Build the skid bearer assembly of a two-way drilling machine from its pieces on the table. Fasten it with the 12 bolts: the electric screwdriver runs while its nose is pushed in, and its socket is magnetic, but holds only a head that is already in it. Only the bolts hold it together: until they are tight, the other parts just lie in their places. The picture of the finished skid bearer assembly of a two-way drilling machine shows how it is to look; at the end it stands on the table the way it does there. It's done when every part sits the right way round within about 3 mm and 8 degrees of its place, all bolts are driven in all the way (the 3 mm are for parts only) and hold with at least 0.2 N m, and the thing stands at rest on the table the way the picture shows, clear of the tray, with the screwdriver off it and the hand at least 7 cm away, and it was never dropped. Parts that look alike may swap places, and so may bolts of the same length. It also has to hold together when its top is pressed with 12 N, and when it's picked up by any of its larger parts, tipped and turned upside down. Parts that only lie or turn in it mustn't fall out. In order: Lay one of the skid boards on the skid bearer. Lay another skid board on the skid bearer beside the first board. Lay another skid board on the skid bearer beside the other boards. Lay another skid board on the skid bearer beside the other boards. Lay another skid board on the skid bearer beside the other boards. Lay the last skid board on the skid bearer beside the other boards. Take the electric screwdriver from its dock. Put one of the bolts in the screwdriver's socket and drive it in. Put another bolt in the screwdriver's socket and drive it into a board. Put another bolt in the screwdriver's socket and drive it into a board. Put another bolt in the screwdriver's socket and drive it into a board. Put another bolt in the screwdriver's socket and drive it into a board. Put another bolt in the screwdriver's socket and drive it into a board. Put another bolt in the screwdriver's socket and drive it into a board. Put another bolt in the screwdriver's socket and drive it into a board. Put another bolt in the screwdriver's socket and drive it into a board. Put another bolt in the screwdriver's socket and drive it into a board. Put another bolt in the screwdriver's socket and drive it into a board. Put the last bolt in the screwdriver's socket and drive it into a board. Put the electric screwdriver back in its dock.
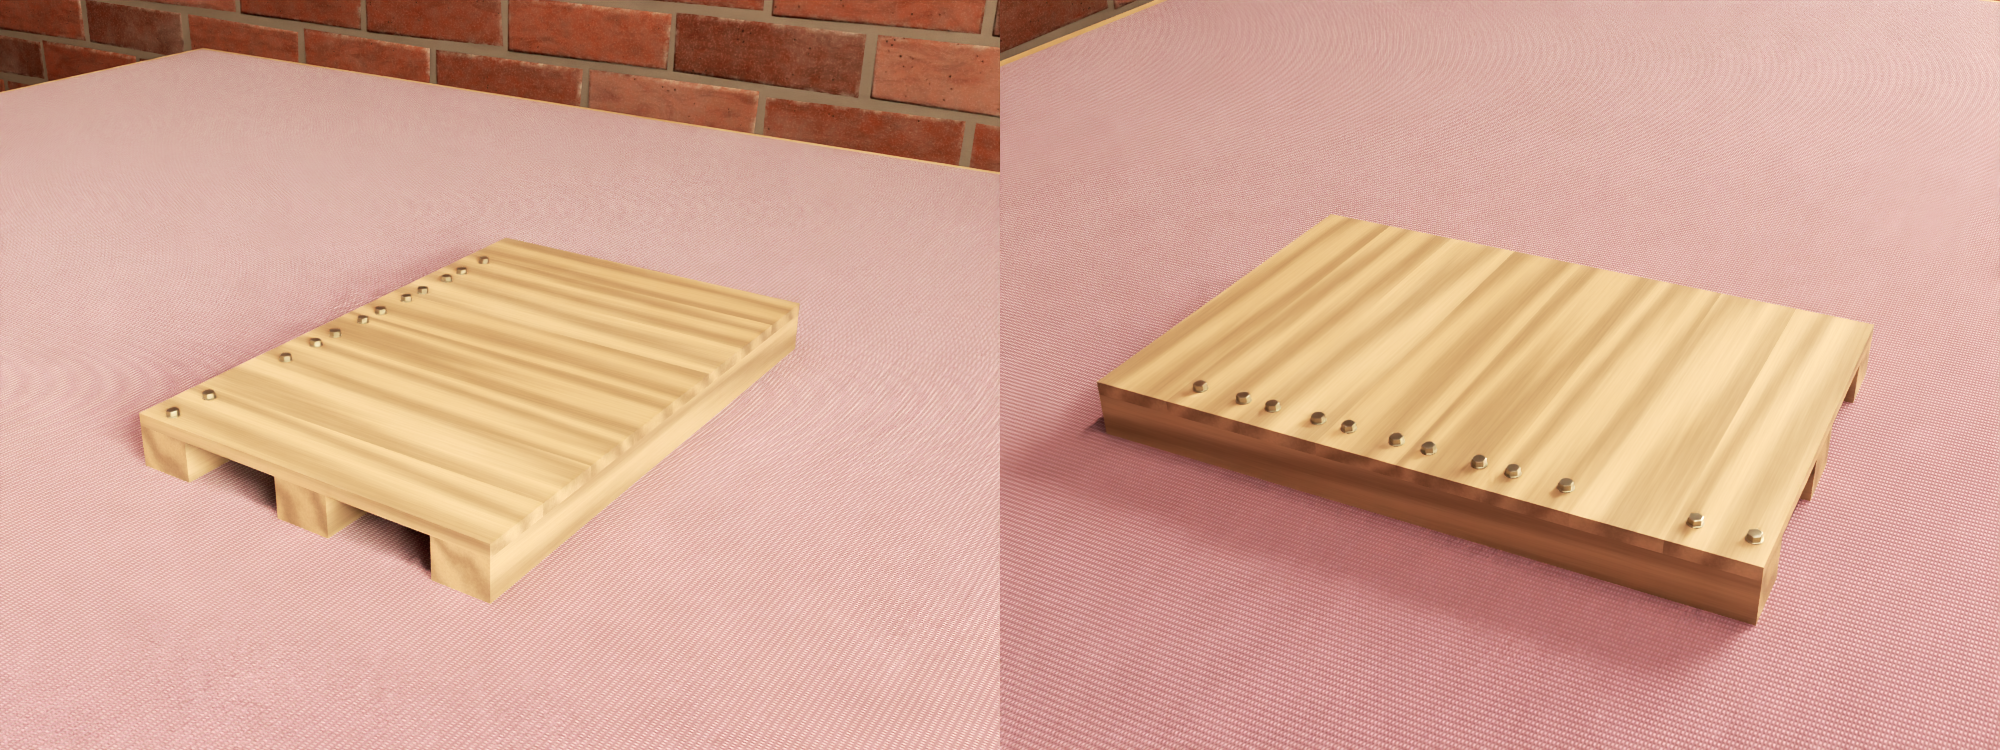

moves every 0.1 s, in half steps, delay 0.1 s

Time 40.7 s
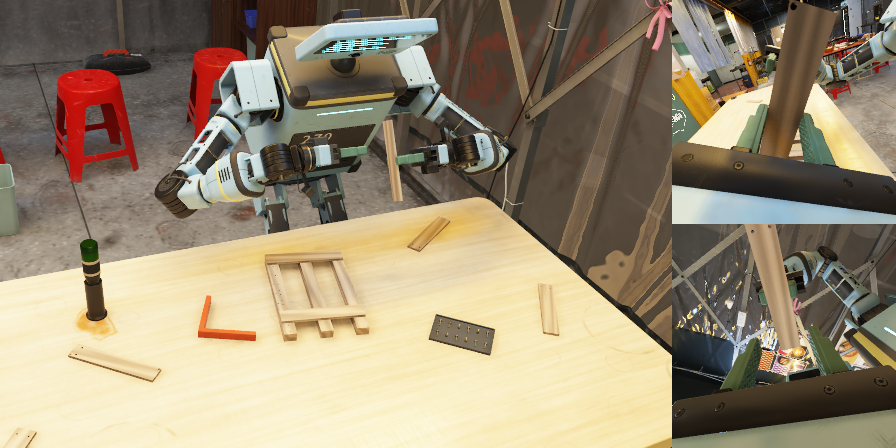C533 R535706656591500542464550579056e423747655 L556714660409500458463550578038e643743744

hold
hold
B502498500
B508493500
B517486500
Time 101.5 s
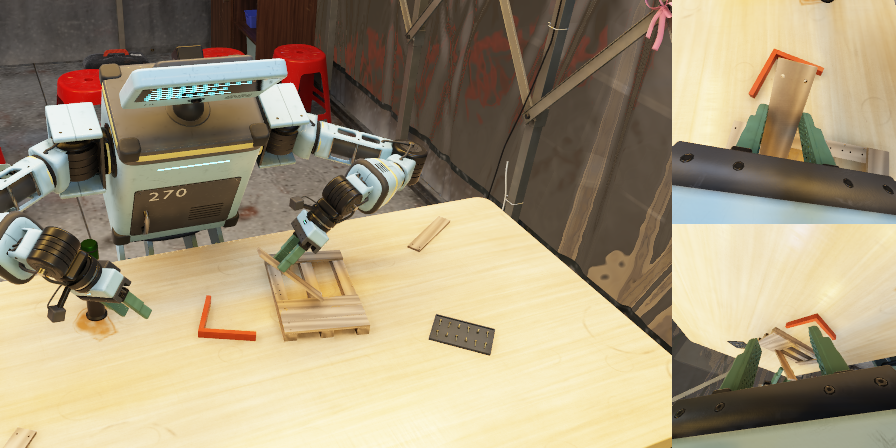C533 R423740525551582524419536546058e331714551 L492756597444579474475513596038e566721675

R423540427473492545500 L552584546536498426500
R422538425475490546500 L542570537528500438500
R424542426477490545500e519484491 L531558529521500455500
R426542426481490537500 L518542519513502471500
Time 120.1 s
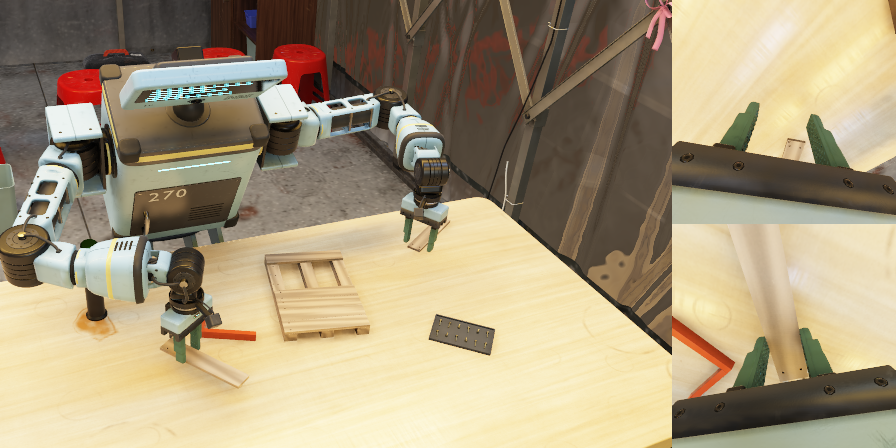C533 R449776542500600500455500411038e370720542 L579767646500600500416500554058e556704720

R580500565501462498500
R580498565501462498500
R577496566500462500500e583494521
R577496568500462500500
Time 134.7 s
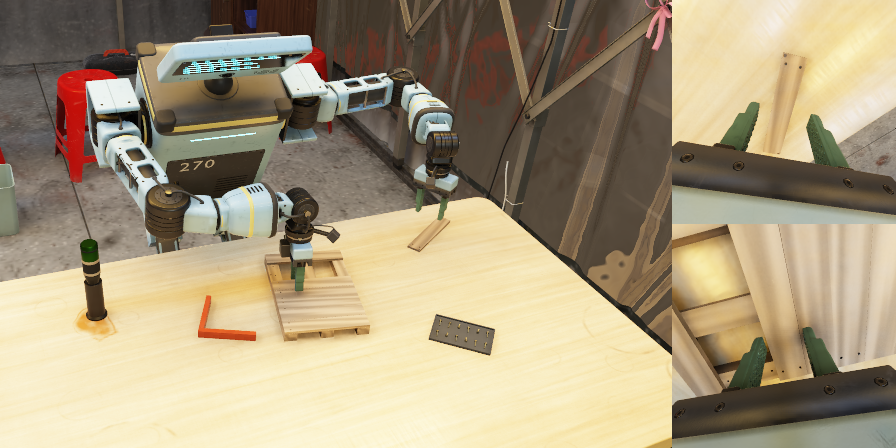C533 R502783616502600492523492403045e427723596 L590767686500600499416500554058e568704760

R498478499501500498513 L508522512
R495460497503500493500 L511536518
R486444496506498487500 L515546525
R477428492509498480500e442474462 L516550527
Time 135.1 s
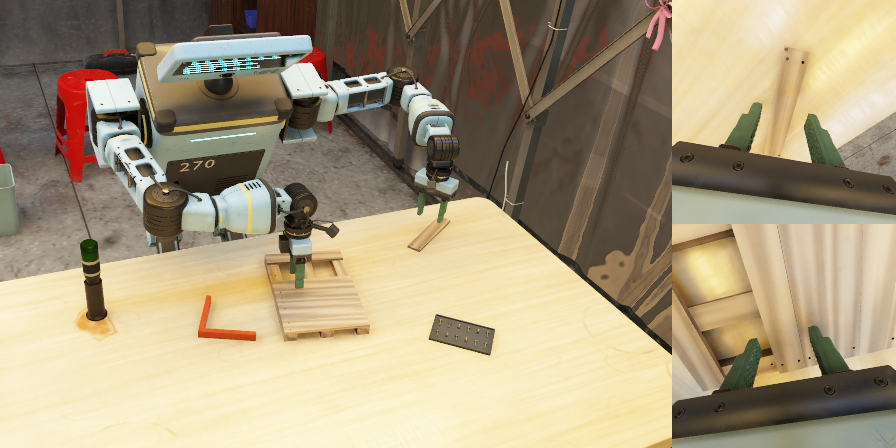C533 R501778616504600493523492403058e426721595 L592772689499600500416500554052e567703761

R472416489513498473500 L514552526
R467410489514498469500 L510550522
R465408490517500468500 L507544514
R464406492519504469500 L503534508501500498500
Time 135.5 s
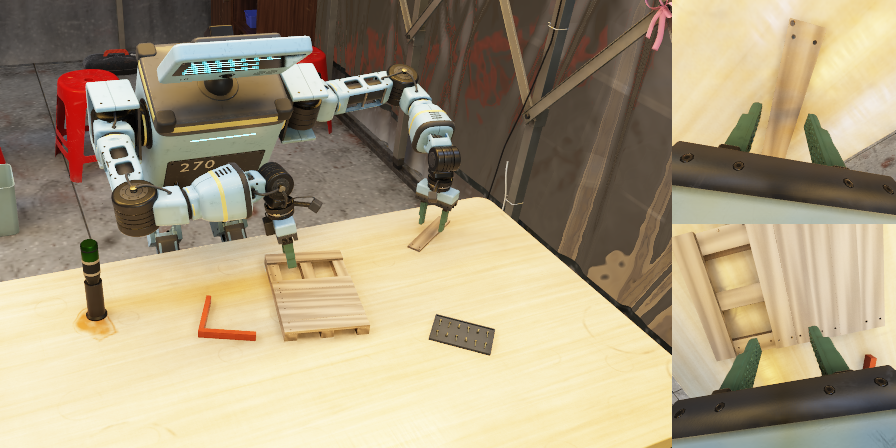C533 R495760614524597501523496403058e411717587 L595783694499600500416500554052e567703762

R464406492523510469500e414492480 L500524504
R465406490529522470500 L499514502
R466406487537532473500
R466406487546540477500 L498502499
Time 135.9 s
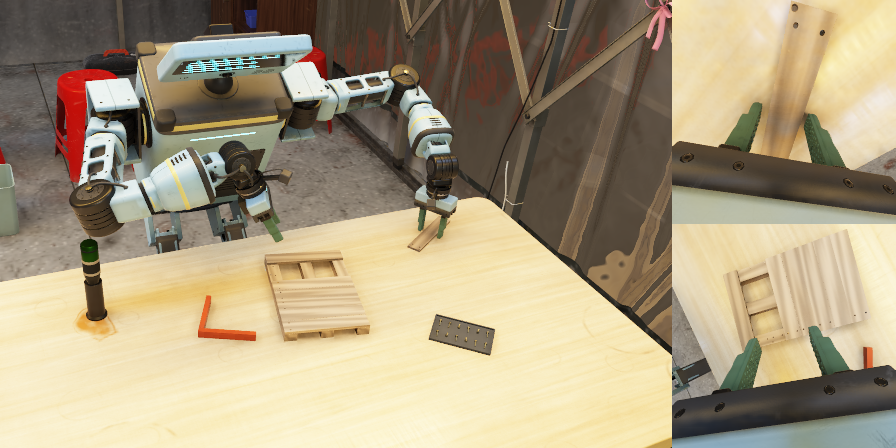C533 R487739612547587514514508401058e392715582 L595789695500600500416500554052e567703760

R466404487553546480500 L500500500500500500460
R464404488556546484500 L500500500500500500460
R463408490555540486500e439496503 L500500500500500500460
R467420489552534487500 L500500500500500500490
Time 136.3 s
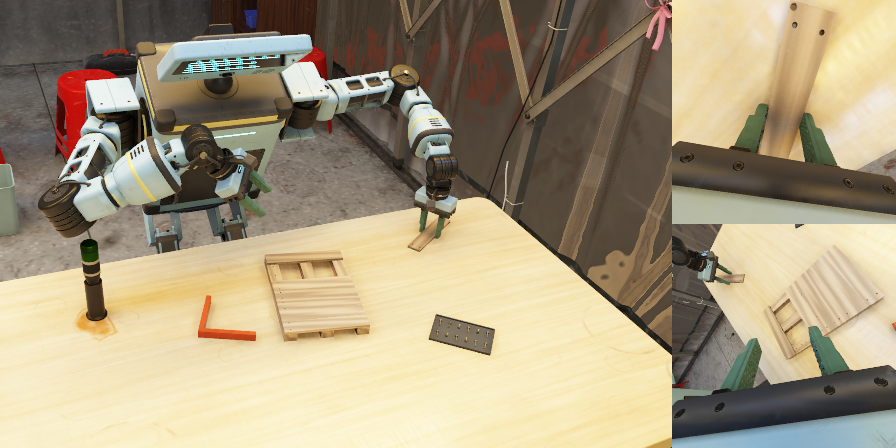C533 R480718609566571525487544411058e377716582 L595789695500600500416500554038e567703760

R476436491543526489500 L500500500500500500490
R483458494530518492500 L500500500500500500490
R490474498520510496500
hold
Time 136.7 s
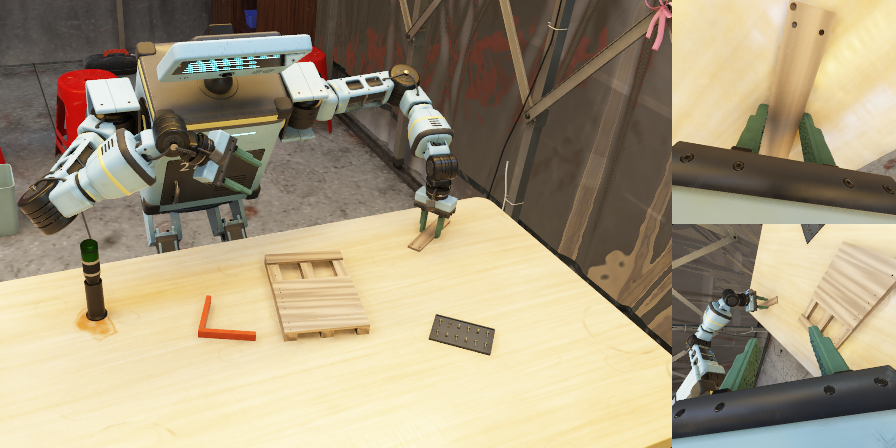C533 R473703607578555531475572435058e367716583 L595789695500600500416500554038e567703760

hold
hold
R500500500
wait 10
R500500500500500500503
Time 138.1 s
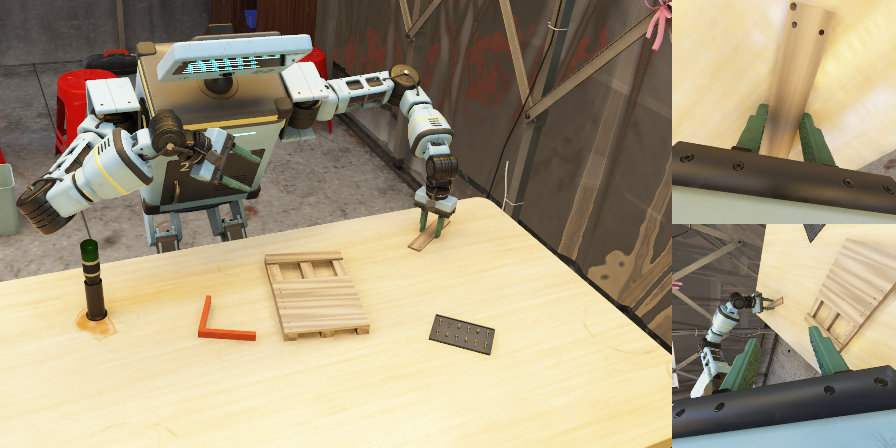C533 R473702607578554531474573437058e367716583 L595789695500600500416500554038e567703760

R493502497505502498500 L500494500
R484504492512506497495 L500486500
R468508488526512497500 L498474499
R454510485542516495500 L495462497499500502500e492502512
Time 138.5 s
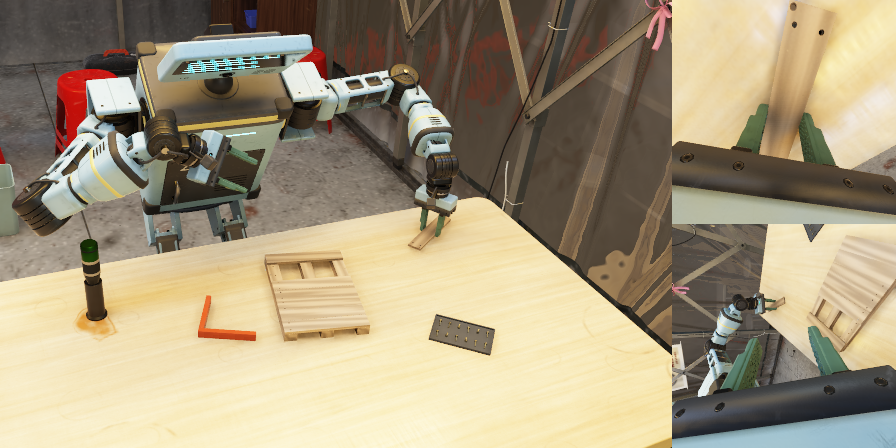C533 R471703606580551533474578443056e365718583 L595787695500600500416500554038e567703761

R437514480556518493500e410546538 L485454489497504505500
R424514474566520491500 L472450480496510509500
R419514471572518491500 L456452466492514512500
R416516472576514493500 L436458453490520517500
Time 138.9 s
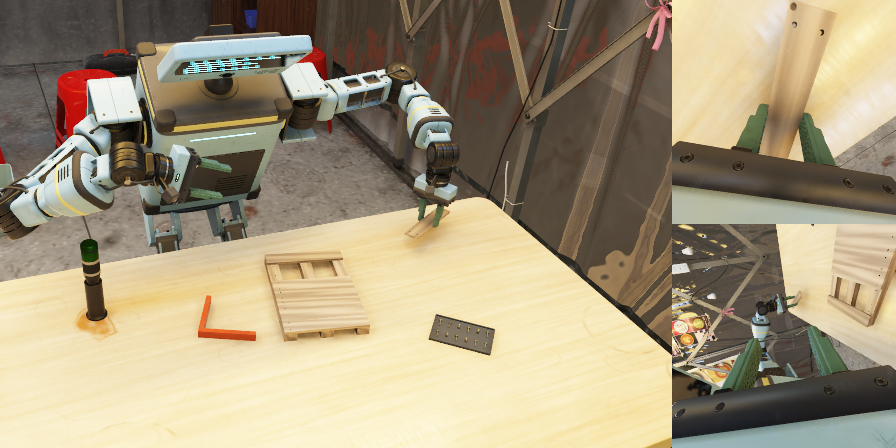C533 R454706601588527539474596493056e340730595 L589776691494600496419497559038e566702763

R420514474570508492500 L426462446488524521500
R428514474562506494500 L420464443485526522500
R446510479546502495500e460520543 L417466442483526523500
R464506488532500497500e483526527 L418468440481528522500
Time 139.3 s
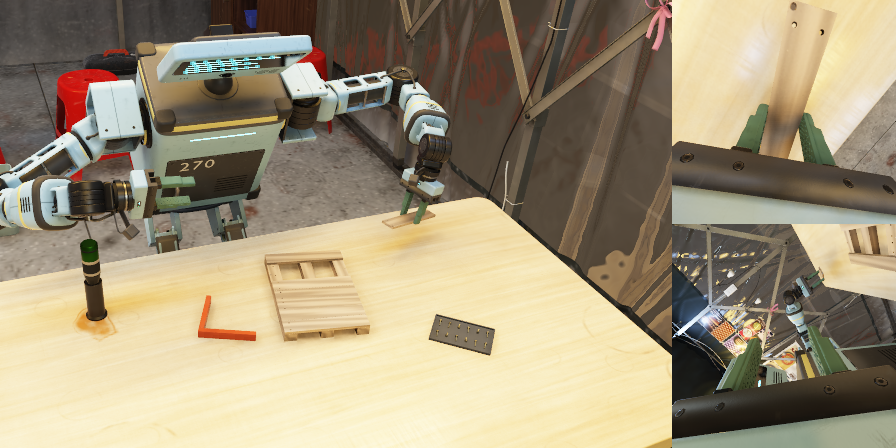C533 R440709596591506541478591535056e328733606 L574769680480597490431493572038e567703761

R483504494518498499500 L418466440481526522500
R495502497 L418462440479526521500
R498500499501500498500 L417464442477526520500
L415464441478524519500
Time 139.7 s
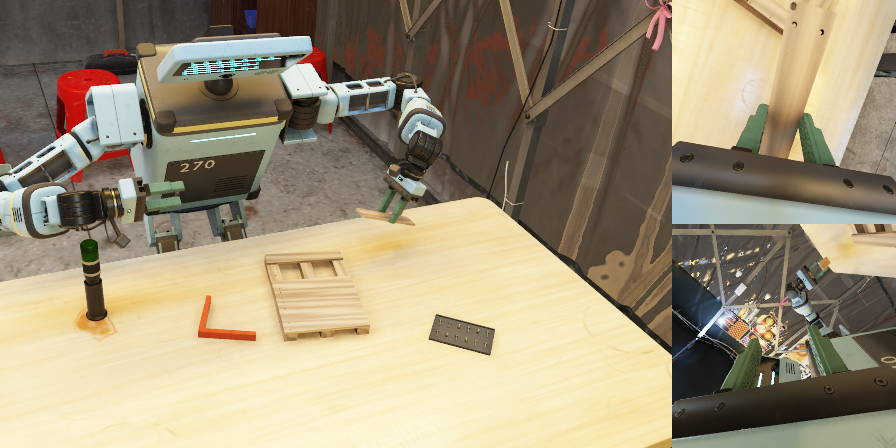C533 R436710594591500542479587545056e325737610 L554760666460589481450497587038e571706753

L415464441478524519500
L416464439474524519500
L418466438474522519500
L420464439474520519500
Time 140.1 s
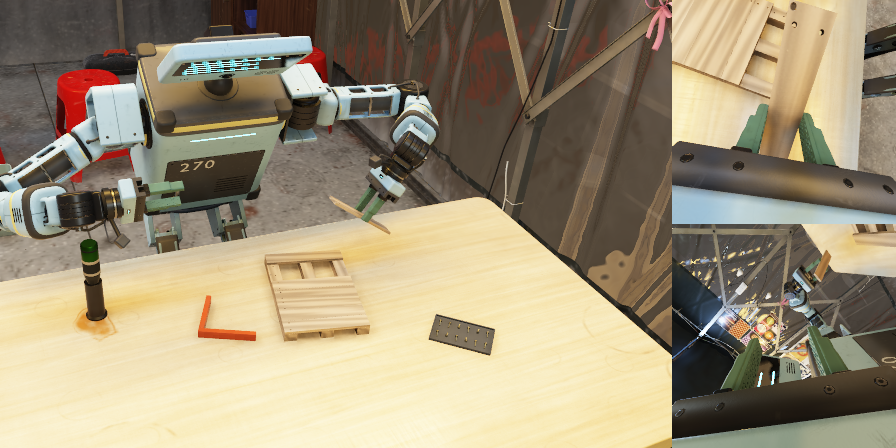C533 R436710595591500542479587545056e325737610 L538753654446580475465506593038e574708746

L420462439472520518500e515506448
Re502504501 L418462440470520517500
L418462440468518516500e512506441
L419462443468516516500
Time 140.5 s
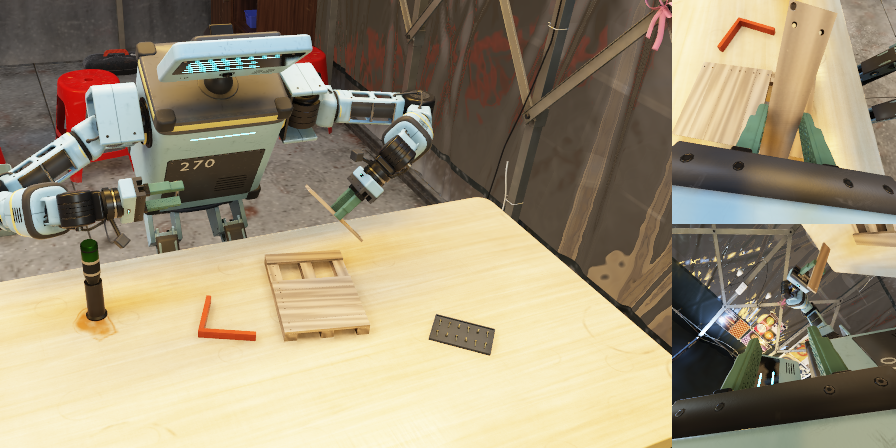C533 R436710595591500542479587545056e325737610 L520745641432567469478522595038e578710734

R500498500 L419460443466516515500
L417464442469514514500
L417462442467512514500
L419460441465512515500e496518423
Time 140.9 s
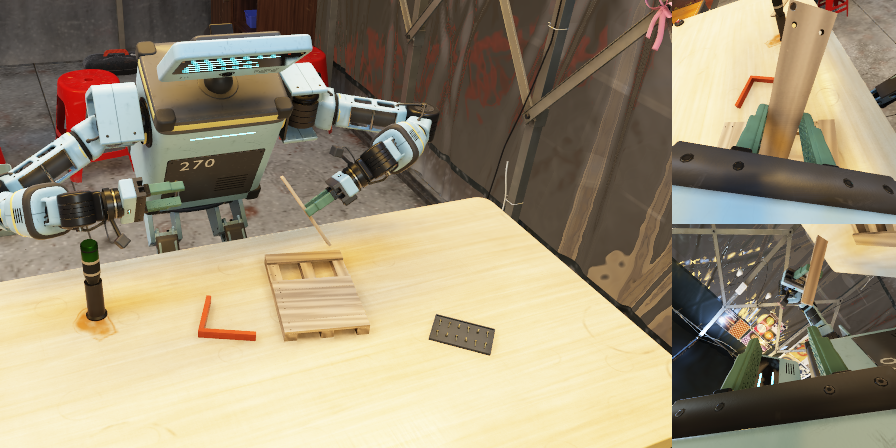C533 R436710595591500542479587545056e325737610 L501736628422550463485542590038e579713720

L421462442465512515500
L422464440465510515500
L422462440465508515500
L427460440465506515500
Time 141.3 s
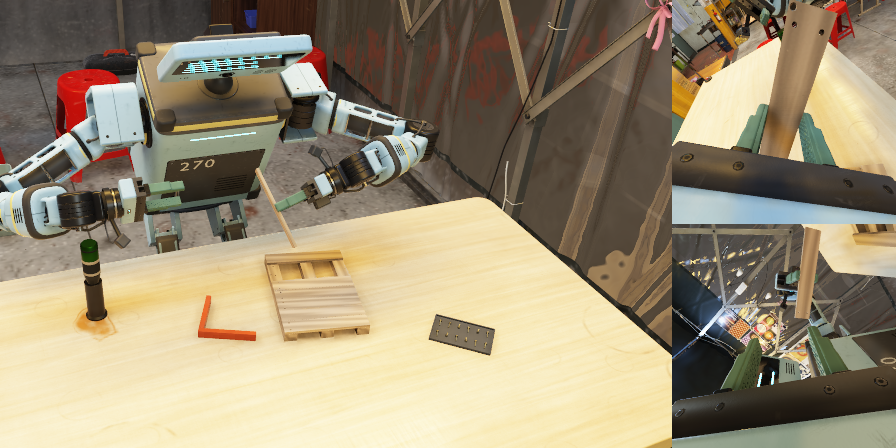C533 R436710595591500542479587545056e325737610 L482727614413529460487565575038e576720697

L427460440464506512500e469530420
L425460439464504512500
L428464445466502513500
L439468452471502511500
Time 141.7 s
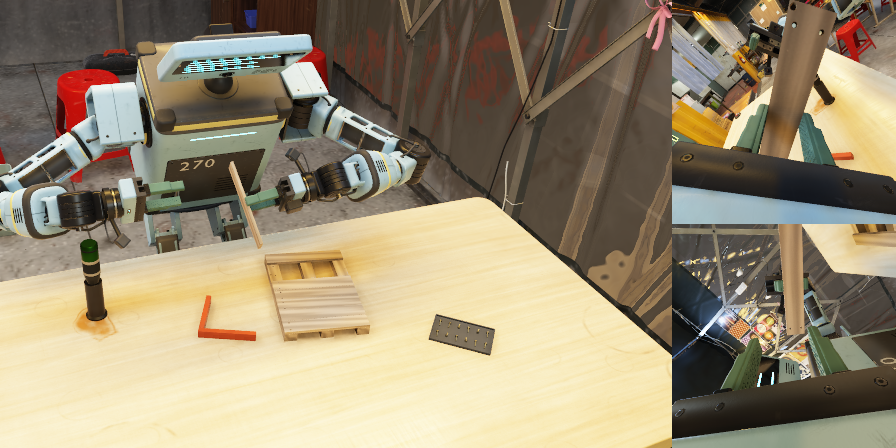C533 R436710594591500542479587545056e325737610 L465719601410510458482581556038e567728680

L455474464476500509500
L470482475484500506500
L484490488492500503500
hold
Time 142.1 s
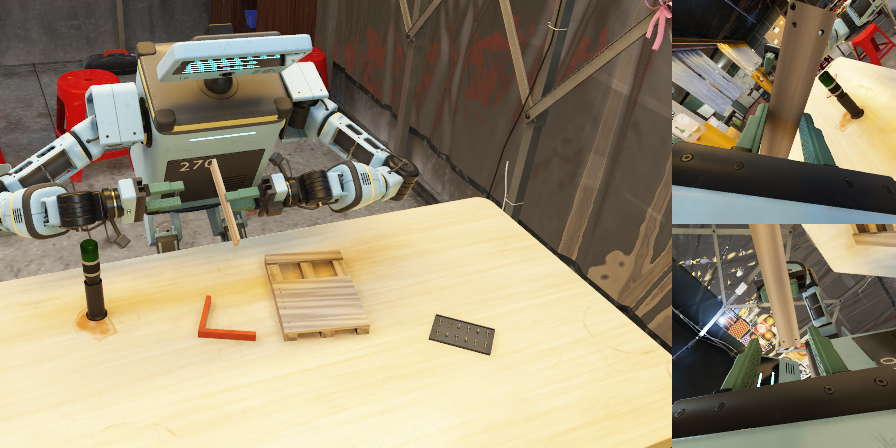C533 R436710595591500542479587545056e325737610 L458714596409500458479586546038e561732672

L500500500
hold
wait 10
R502500501500500500496
R510500507e509510495
